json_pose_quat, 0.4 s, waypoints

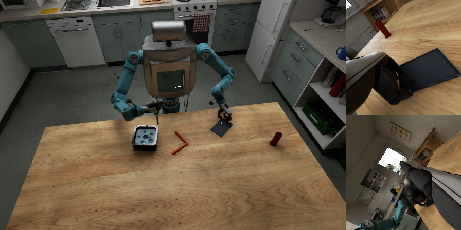R 448 -88 1095, -63 73 28, 74 67 -7, 0, tips 66 95 79, 21 31 68, 5 32 59. L 420 339 787, 11 -17 -98, -61 -79 7, 6, tips 18 -32 107, 18 -62 108, 7 -44 74. Base. Camera 1310 -114 1902, -66 7 -75, 13 99 -3
{"right": {"position": [0.448, -0.088, 1.095], "rotation": [0.739, -0.269, -0.538, -0.305], "gripper": 0.000, "thumb": [0.066, 0.095, 0.079], "index": [0.021, 0.031, 0.068], "middle": [0.005, 0.032, 0.059]}, "left": {"position": [0.420, 0.339, 0.787], "rotation": [0.063, 0.943, -0.316, 0.081], "gripper": 0.006, "thumb": [0.018, -0.032, 0.107], "index": [0.018, -0.062, 0.108], "middle": [0.007, -0.044, 0.074]}, "base": [0.000, 0.000, 0.000]}

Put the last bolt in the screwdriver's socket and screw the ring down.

{"right": {"rotation": [0.737, -0.269, -0.539, -0.305], "thumb": [0.064, 0.096, 0.080], "index": [0.022, 0.032, 0.064], "middle": [0.006, 0.035, 0.057]}, "left": {"position": [0.421, 0.337, 0.779], "thumb": [0.018, -0.031, 0.106], "index": [0.018, -0.062, 0.107], "middle": [0.006, -0.043, 0.074]}}
